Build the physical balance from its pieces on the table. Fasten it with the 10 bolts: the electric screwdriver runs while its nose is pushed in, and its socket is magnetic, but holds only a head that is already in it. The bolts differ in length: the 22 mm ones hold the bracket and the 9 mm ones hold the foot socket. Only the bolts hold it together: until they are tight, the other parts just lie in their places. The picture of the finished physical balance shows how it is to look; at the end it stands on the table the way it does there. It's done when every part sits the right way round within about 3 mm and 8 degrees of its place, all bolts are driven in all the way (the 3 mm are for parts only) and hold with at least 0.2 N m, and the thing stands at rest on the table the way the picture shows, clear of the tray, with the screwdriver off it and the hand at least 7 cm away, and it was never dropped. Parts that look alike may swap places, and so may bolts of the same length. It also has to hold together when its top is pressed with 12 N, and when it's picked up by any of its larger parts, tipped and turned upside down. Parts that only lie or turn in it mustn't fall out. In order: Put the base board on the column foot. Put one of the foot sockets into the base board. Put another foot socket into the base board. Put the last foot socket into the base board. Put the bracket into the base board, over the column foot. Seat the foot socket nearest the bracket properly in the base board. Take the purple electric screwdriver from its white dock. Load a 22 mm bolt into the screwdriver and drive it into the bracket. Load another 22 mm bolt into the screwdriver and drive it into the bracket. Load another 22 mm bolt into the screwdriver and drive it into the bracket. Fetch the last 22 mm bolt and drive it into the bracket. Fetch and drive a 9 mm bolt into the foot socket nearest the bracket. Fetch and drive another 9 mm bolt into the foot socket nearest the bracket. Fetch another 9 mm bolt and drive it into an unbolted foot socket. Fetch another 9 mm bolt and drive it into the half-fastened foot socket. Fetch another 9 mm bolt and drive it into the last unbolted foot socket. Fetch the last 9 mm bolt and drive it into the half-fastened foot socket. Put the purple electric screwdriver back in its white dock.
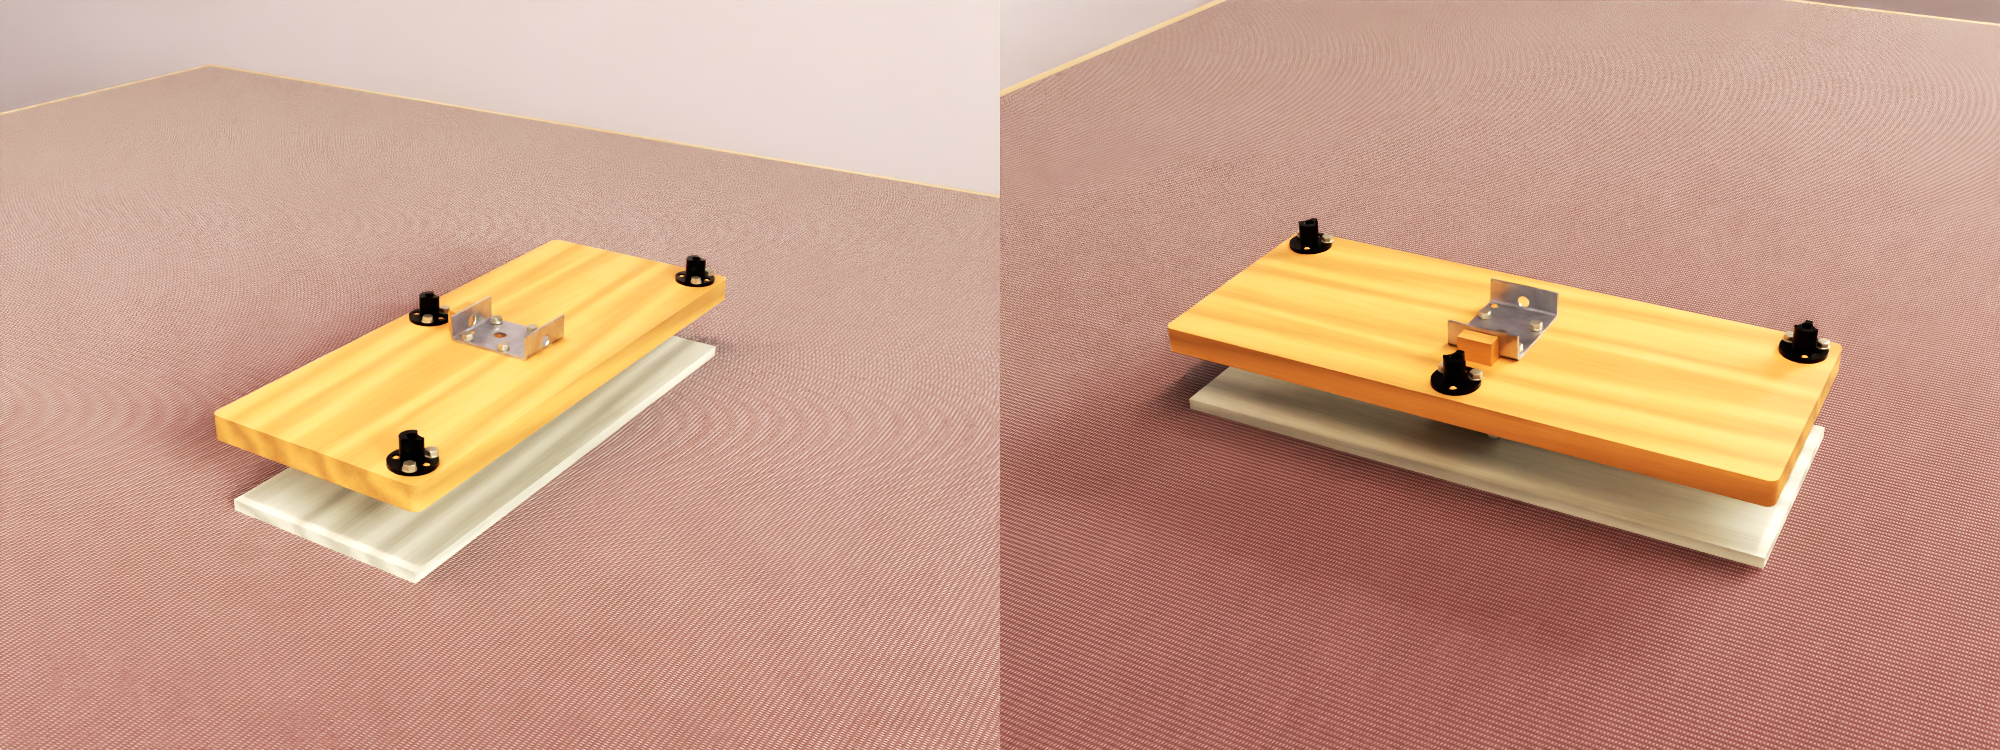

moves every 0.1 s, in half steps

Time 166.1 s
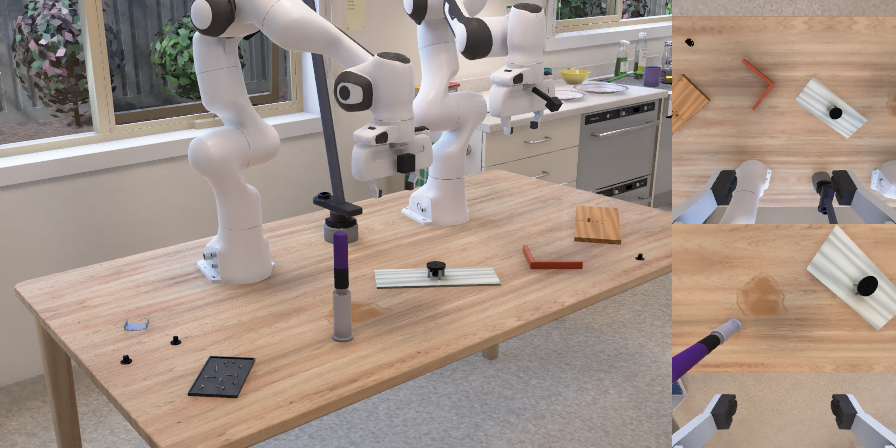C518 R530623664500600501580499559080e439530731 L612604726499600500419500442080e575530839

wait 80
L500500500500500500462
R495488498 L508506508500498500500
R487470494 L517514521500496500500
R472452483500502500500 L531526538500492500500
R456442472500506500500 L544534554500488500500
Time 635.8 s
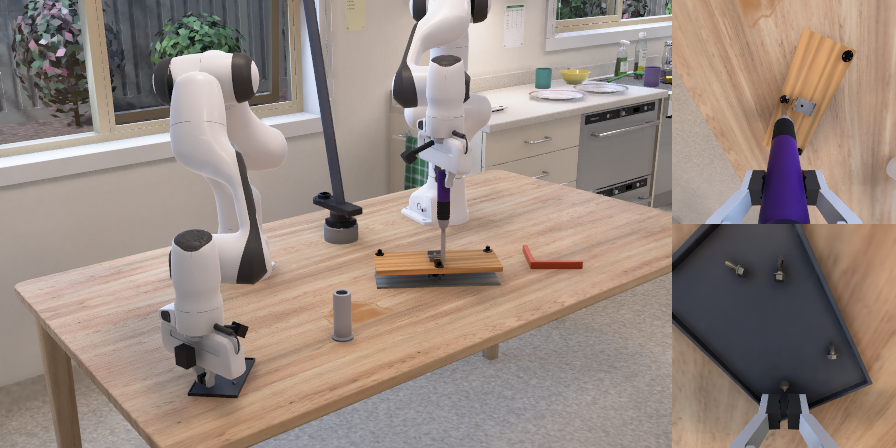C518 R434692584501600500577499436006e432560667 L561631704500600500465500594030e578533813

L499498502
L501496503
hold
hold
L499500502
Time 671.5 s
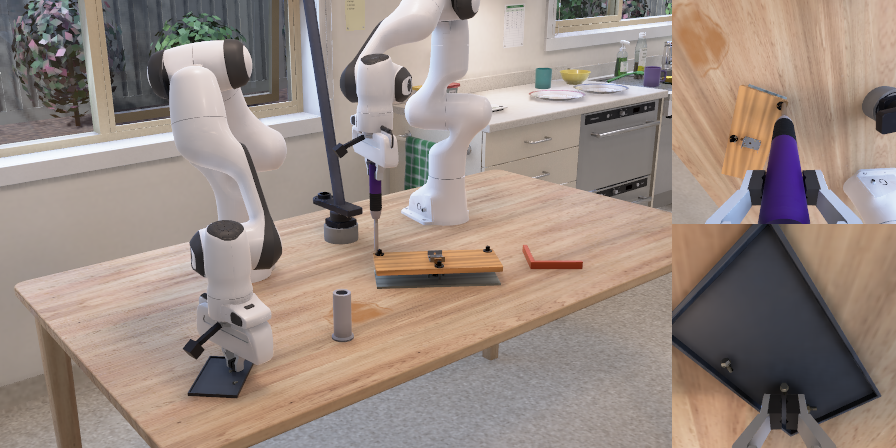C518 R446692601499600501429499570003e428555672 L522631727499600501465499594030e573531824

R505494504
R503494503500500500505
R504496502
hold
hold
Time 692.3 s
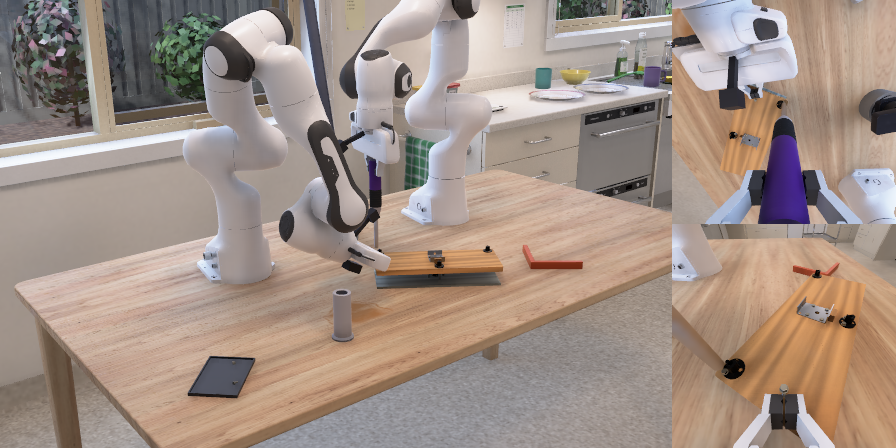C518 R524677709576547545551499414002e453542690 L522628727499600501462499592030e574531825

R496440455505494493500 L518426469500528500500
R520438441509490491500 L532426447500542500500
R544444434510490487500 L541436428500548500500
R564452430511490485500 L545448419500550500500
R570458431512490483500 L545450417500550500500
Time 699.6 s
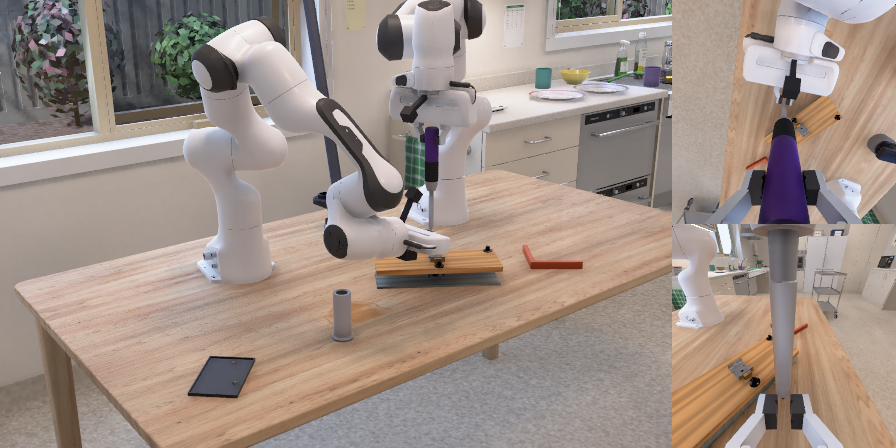C518 R551651674575519564565499424010e448548679 L551599674499600500421499562030e572542793

R494502493
R489504491
R487506490
R489504491
R494502493
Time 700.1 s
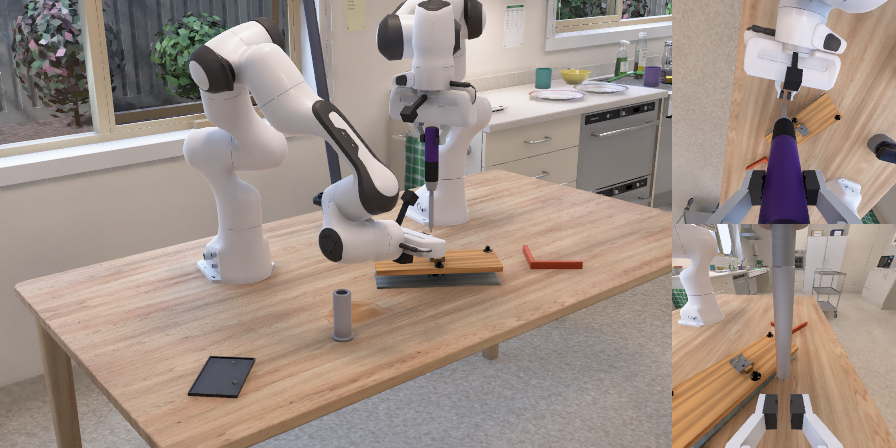C518 R549652672575519564565499424010e447549679 L551599674499600500421499562030e572542793

hold
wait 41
R493496495 L497498507500502500500
R480490487496498498500 L493500521500506500500
R467484476482496492500 L482508540500510500500
R459480469463492484500 L472522558500516500500
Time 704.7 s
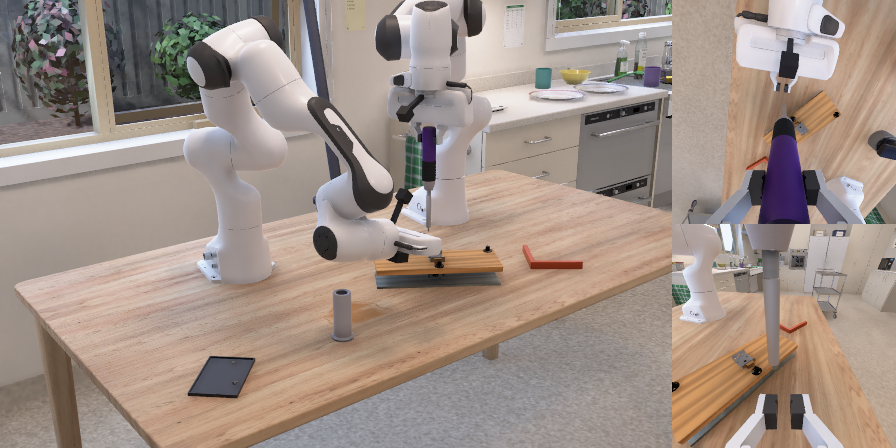C518 R545650669574521564566493425010e446547681 L549600678499600500424499565030e572540797

R456474467451486478496 L464534571500520500500
R454470471445482476500 L463538578500522500500
R453470473443480475500 L462538580500522500500
R454470471443478475500 L463536578502522501500
R456470472445478476500 L463536578503522499500
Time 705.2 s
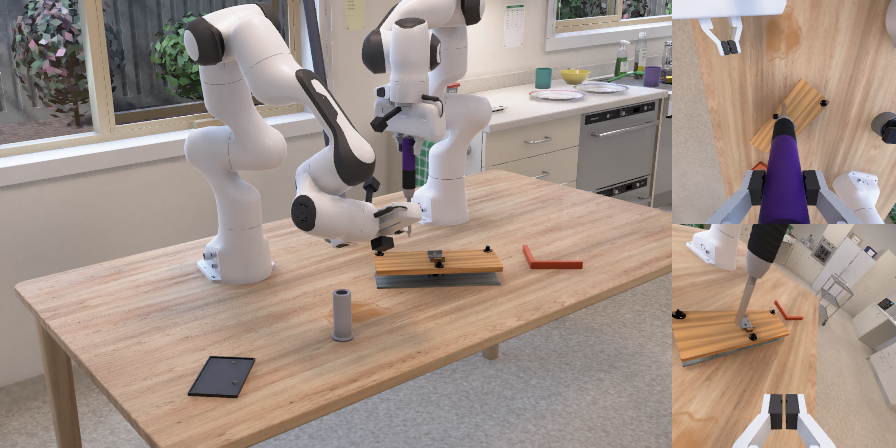C518 R533642661571536561569445452002e444538695 L539610698499600500439500579030e574533812

R455468473446476478500 L463538578503522499500
R454470475446472478500 L461540579502524501500
R453474473446470478500 L463540578500524500500
R450482469448470479500 L468536573500522500500
R447494466450468480500 L469534569502518501500
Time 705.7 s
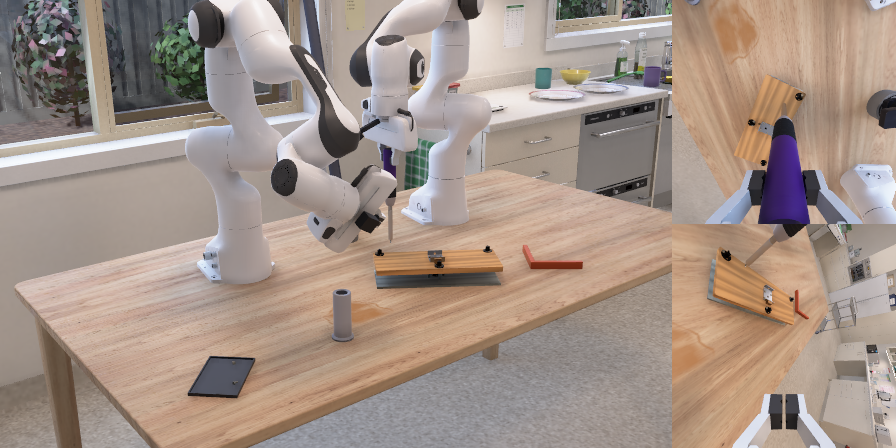C518 R520635654565551556559420504002e445533708 L529621719499600500457500590030e576531824

R447506466450466480500 L476530555502514501500
R447516468451464483500 L486526531500512500500
R444520469451462483500 L496522514
R446524469453460483500 L498520504
R446522469455460484500 L499514502
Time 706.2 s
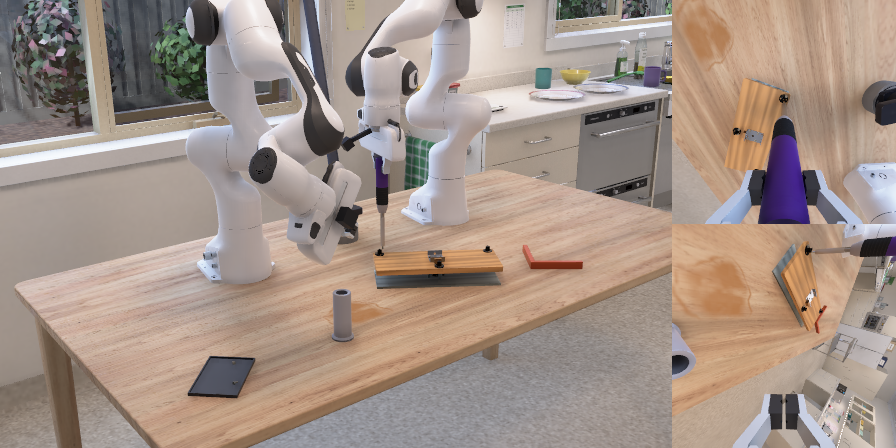C518 R505639646557565550533426558002e443533709 L526628727499600500464499593030e576530826

R446522469454458486500
R446520469456456487500
R448522470457456488500
R448524470457454488500
R448526470458452490500
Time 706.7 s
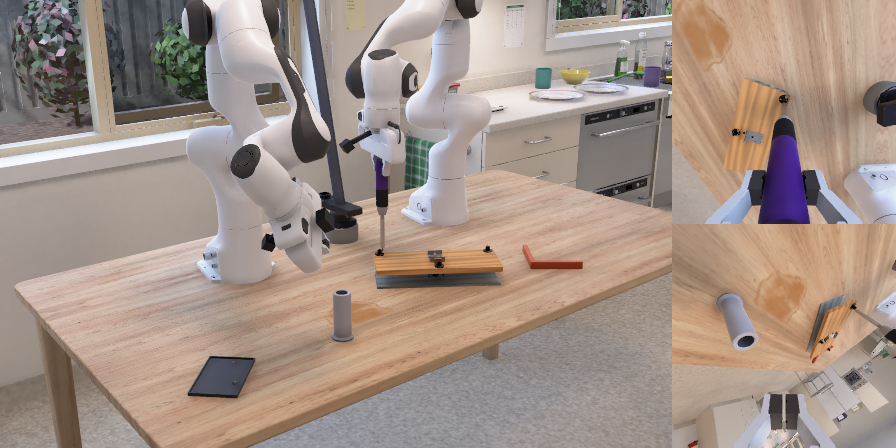C518 R491645638548577542493455589002e441533708 L526629727499600500464499593030e576530826

R448528468460452491500
R452532470462450492500
R451534472462448492500
R449536473464448493500
R451536472465448495500
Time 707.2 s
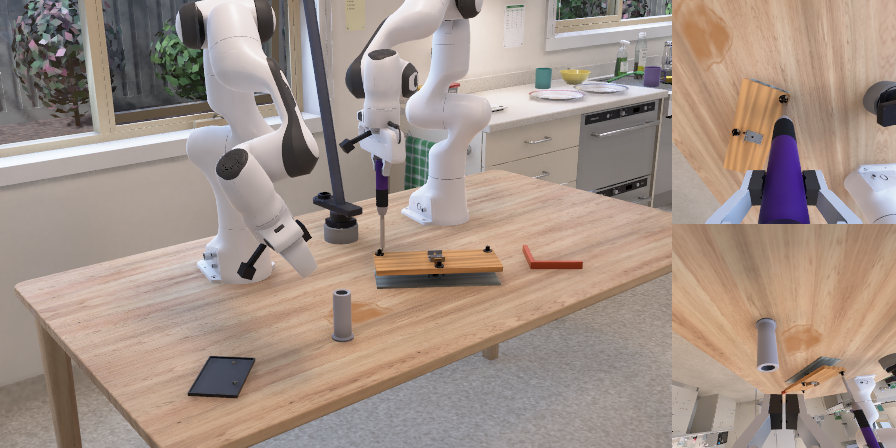C518 R477653630537587533448490585002e439534704 L526629727499600500464499593030e576530826

R455540473467446496500e480508476
R455540473468444499500
R455540473470444500500
R457540474470444500500
R454544475471444500500
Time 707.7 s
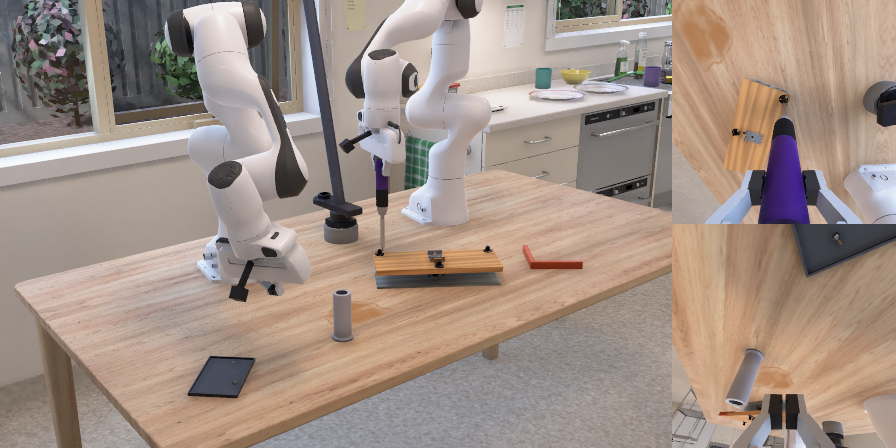C518 R465664622525594522412512546002e434537697 L526629727499600500464499593030e576530826

R457544474472442503500
R459544473476442505500
R459542473478440505500
R459542473478440505500
R459542473479440508500
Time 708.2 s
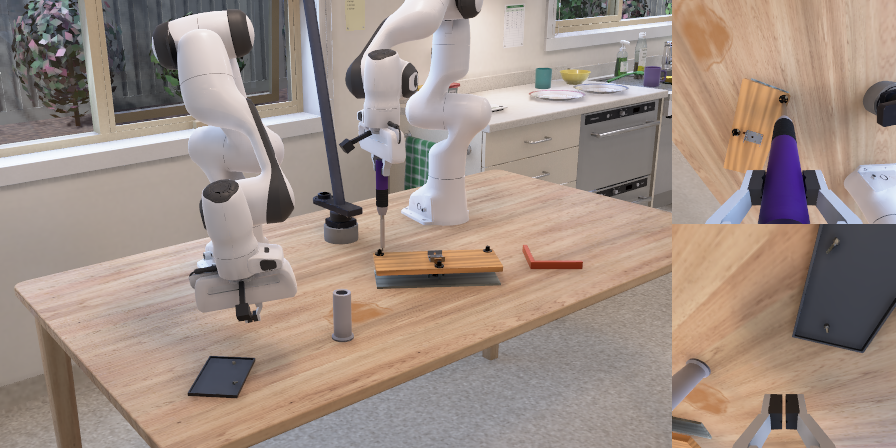C518 R453675615512599511402514489002e428542688 L526629727499600500464499593030e576530826

R457544474481440509500
R460542476483442510500
R465538480487448510500
R475534487490460509500
R484528493493474506500
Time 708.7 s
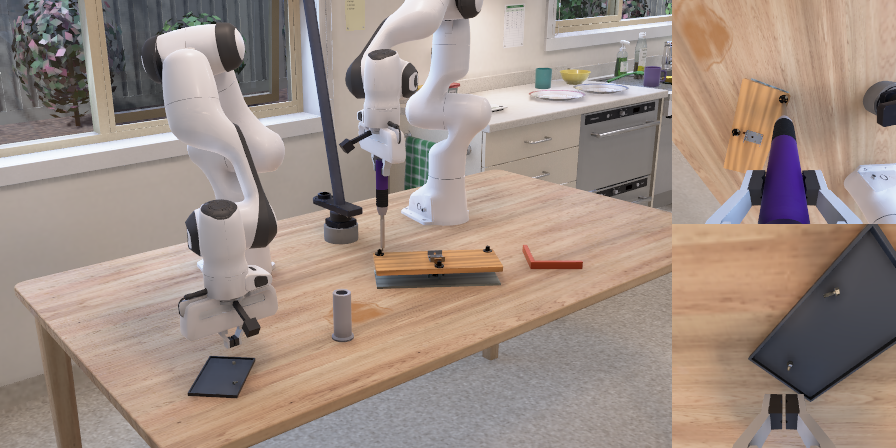C518 R443685609501600501419502442002e423548680 L526629727499600500464499593030e576530826

R495524498497488503500
R496522498
R499518502
hold
hold
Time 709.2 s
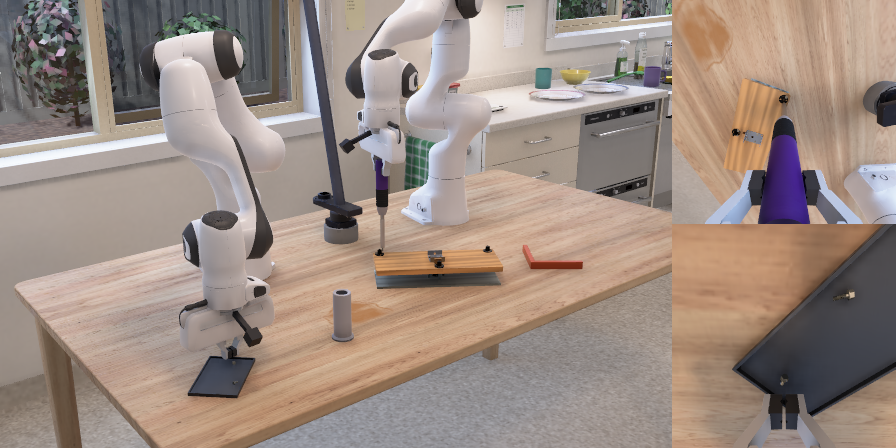C518 R443690609500600500422500437002e423551677 L526629727499600500464499593030e576530826

R500500500
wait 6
R500502500500506500500 L500502500
R502504501500516500500 L500506500
R504504502500526500500 L502508501
R504504502500532500500 L502506501
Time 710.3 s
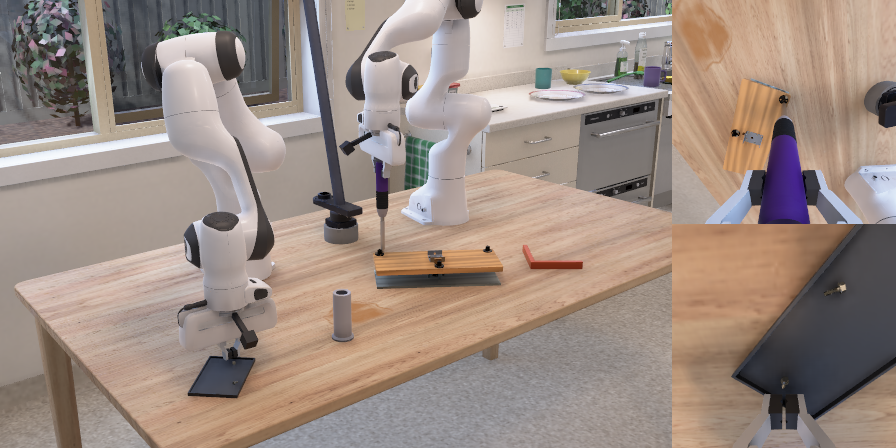C518 R443691609500600500414500449002e424551676 L526630727499600500464499593030e576530826

R502504501500528500500 L500504500
R501506503500518500500 L500504500
R501506503500508500500 L500502500
hold
R501502498
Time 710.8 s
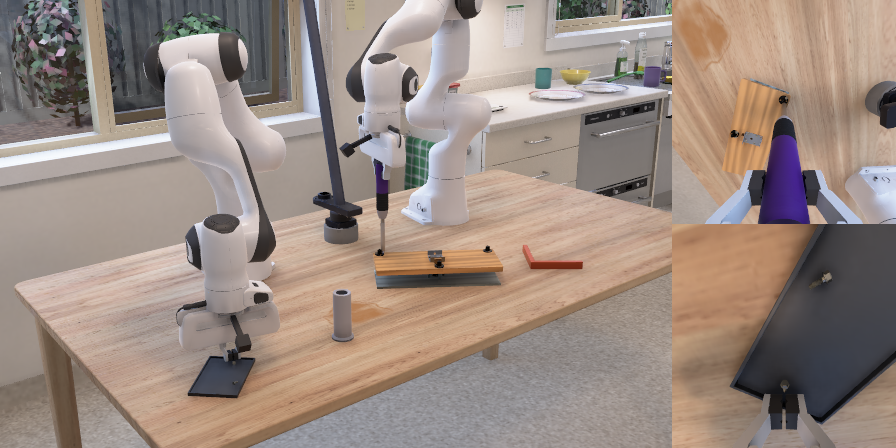C518 R443692609500600500409500460002e425551675 L526631727499600500464499593030e575531825

R500502496
R500500496
R502498496
R502500495
R503500493
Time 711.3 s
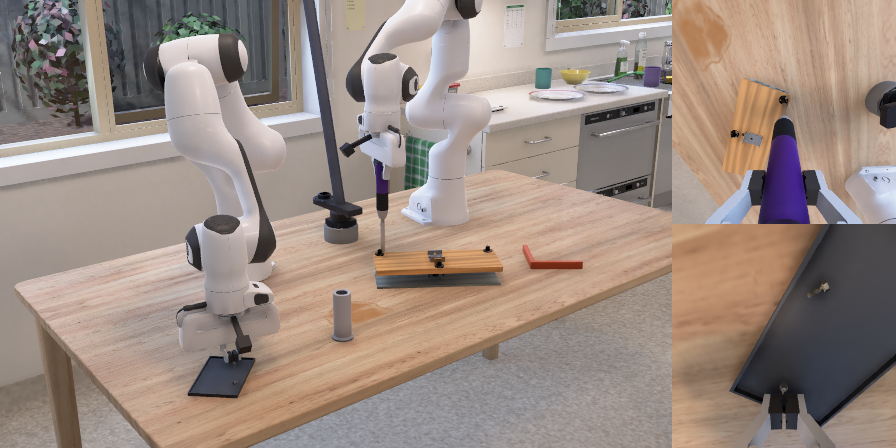C518 R443692608500600500409500459002e425552675 L526631727499600500464499593030e575531825

R502500495
R504500495
R503500497
R502498495
R502498495
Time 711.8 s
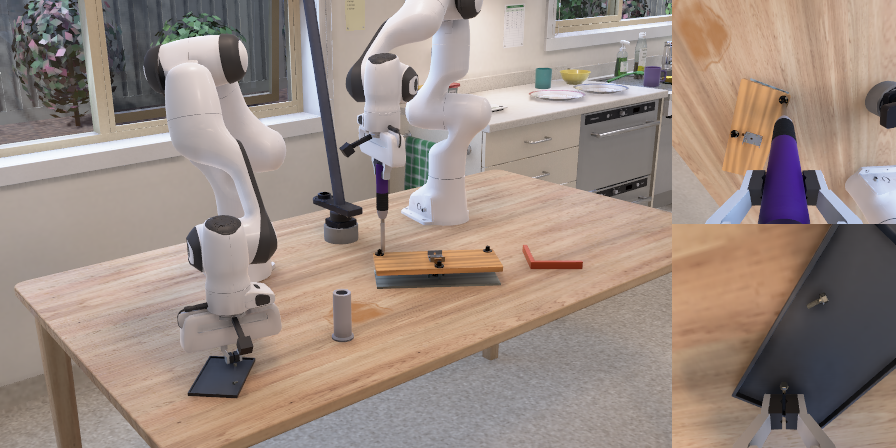C518 R444692607500600500409500459002e426552674 L526631727499600500464499593030e575531825

R502500496
R503502497
R502502495
R502500496
R500496500
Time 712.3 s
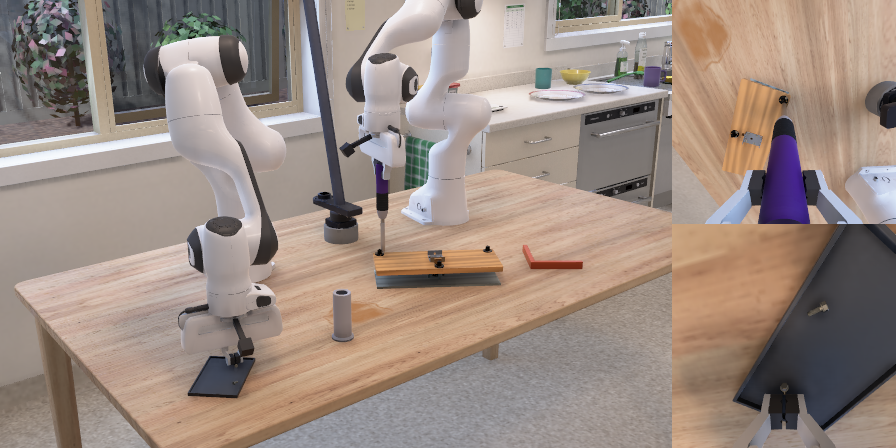C518 R445692606500600500409500459002e426553674 L526631727499600500464499593030e575531825

R498494504
R498494505500500500506
R496496505
R499498502
hold
hold
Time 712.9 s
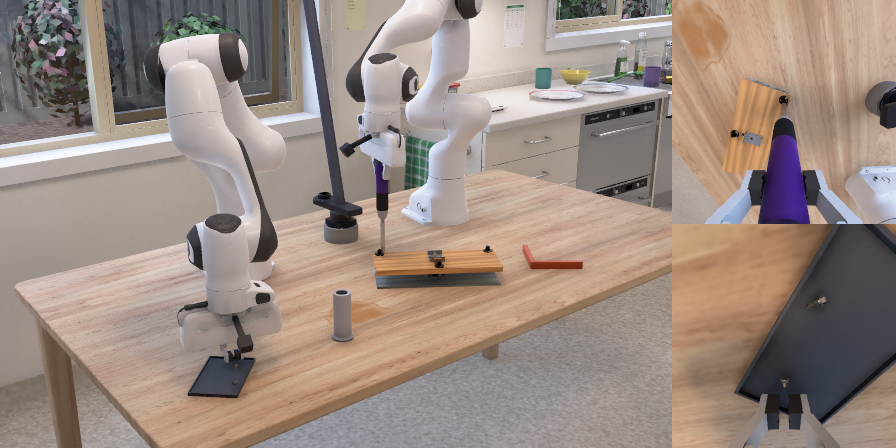C518 R444691607500600500409500459007e426552675 L526631727499600500464499593030e575531825

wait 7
R500502500
R500506500
R501508498
R503506499
R502504501
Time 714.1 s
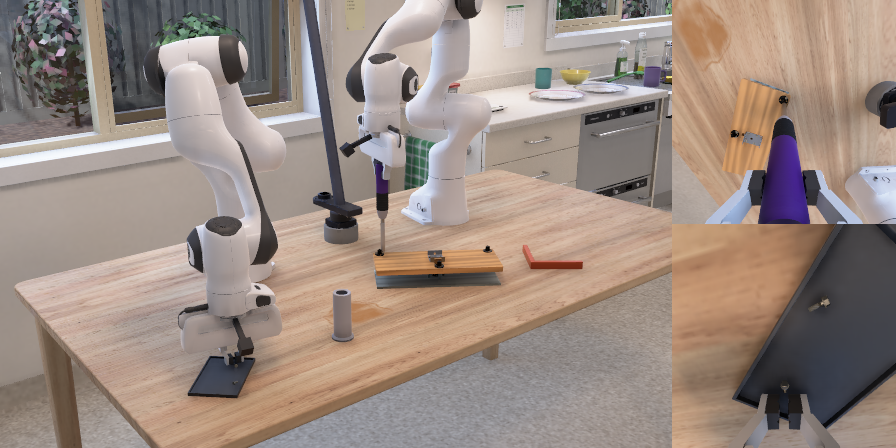C518 R445693607500600500409500459007e426553674 L526631727499600500464499593030e575531825

hold
R500504500
R500504500
R500504500
hold
hold
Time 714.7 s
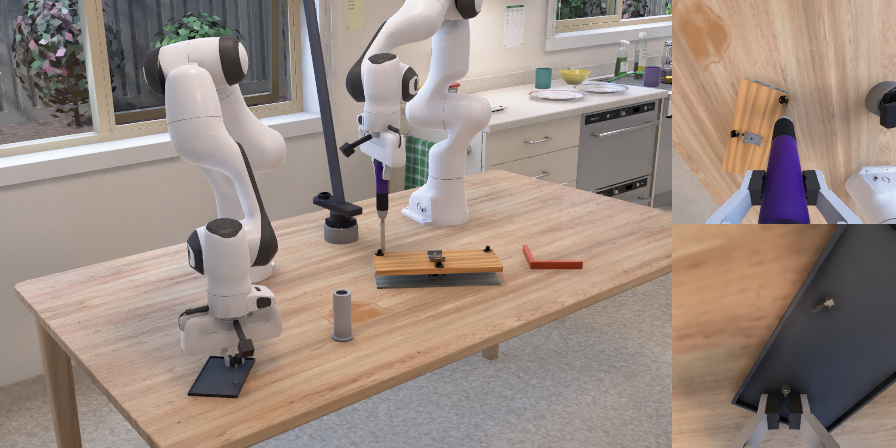C518 R445694607500600500409500459007e426553673 L526631727499600500464499593030e575531825

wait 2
R498500499500500500493
L498500499
hold
L499502502
L499502502
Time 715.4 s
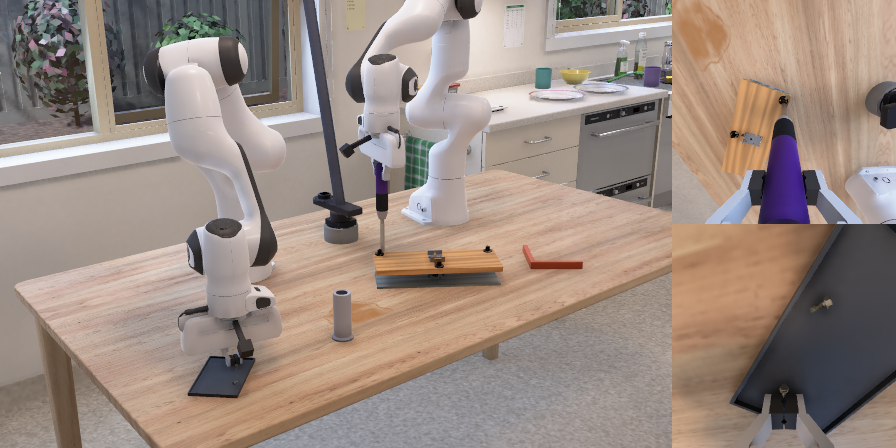C518 R444694607500600500409500459001e426553673 L526632727499600500464499593030e575531825

hold
hold
R500494500
R500486500
R501476498
